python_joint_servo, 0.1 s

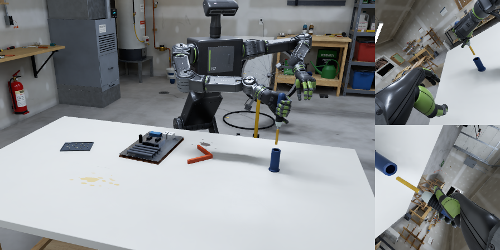R joints 75 20 -79 75 17 -41 -24, 731 -53 1031, 90 -34 -27, 30 94 -17, 0, tips 64 97 77, 21 39 83, 6 37 77, -11 37 75, -28 42 73. L joints 115 68 -123 122 40 -39 67, 521 239 1020, 33 -10 -94, -91 24 -34, 60, tips 15 -9 124, 24 -85 126, 6 -84 125, -10 -40 66, -21 -39 60. Torso joints 429. Base. Camera 1731 -892 1476, -86 36 -36, 39 92 0
right.servo_j([1.317, 0.348, -1.385, 1.311, 0.291, -0.708, -0.425])
right.gripper.move(0.000)
right.move_thumb(0.064, 0.097, 0.077)
right.move_index(0.021, 0.039, 0.083)
right.move_middle(0.006, 0.037, 0.077)
right.move_ring(-0.011, 0.037, 0.075)
right.move_little(-0.028, 0.042, 0.073)
left.servo_j([2.006, 1.180, -2.142, 2.127, 0.704, -0.672, 1.175])
left.gripper.move(0.060)
left.move_thumb(0.015, -0.009, 0.124)
left.move_index(0.024, -0.085, 0.126)
left.move_middle(0.006, -0.084, 0.125)
left.move_ring(-0.010, -0.040, 0.066)
left.move_little(-0.021, -0.039, 0.060)
torso.move(0.429)
base.move(0.000, 0.000, 0.000)

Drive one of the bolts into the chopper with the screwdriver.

right.servo_j([1.319, 0.349, -1.385, 1.312, 0.299, -0.710, -0.427])
right.move_thumb(0.064, 0.096, 0.080)
right.move_index(0.021, 0.038, 0.079)
right.move_middle(0.005, 0.038, 0.073)
right.move_ring(-0.012, 0.037, 0.070)
right.move_little(-0.028, 0.042, 0.071)
left.move_thumb(0.015, -0.010, 0.124)
left.move_ring(-0.010, -0.040, 0.065)
left.move_little(-0.021, -0.039, 0.059)
